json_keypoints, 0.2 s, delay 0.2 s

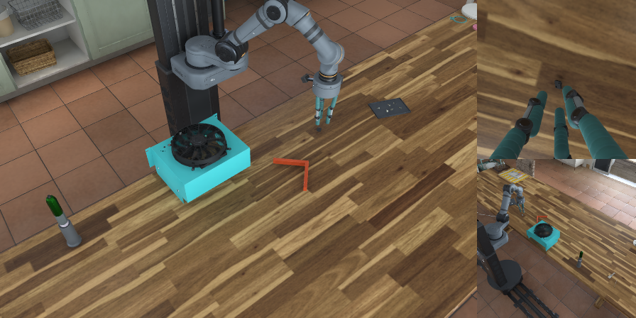R 572 208 69, 1 -1 -100, -87 49 -1, 30. Base. Camera 1433 -791 1205, -57 39 -72, 60 80 -4
{"arm": {"points": [571.8, 209.3, 188.9, 594.3, 195.9, 69.1, 550.6, 220.8, 68.7]}, "base": [0.0, 0.0, 0.000]}

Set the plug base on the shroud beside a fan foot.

{"arm": {"points": [572.7, 209.3, 188.7, 593.9, 195.7, 68.7, 550.9, 221.7, 68.7]}}
